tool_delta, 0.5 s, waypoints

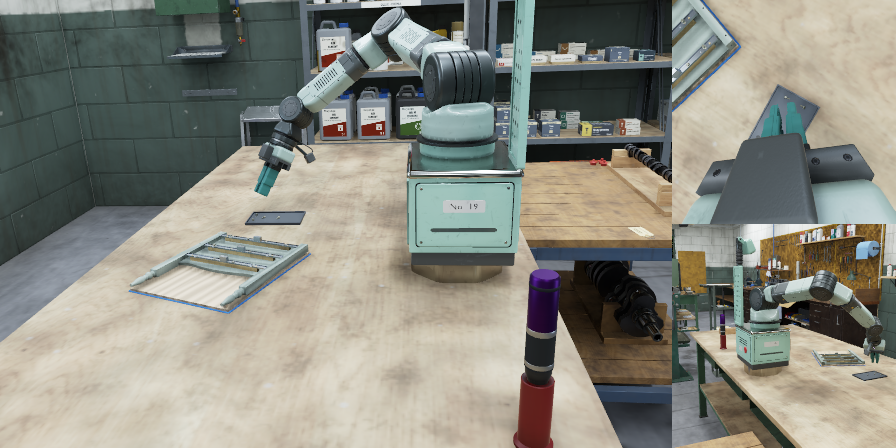R -217 441 1552, -45 85 -28, -53 0 85, 11. Camera 1284, -2 33 94, 100 5 0

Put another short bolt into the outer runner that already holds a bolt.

R494504524501488497500
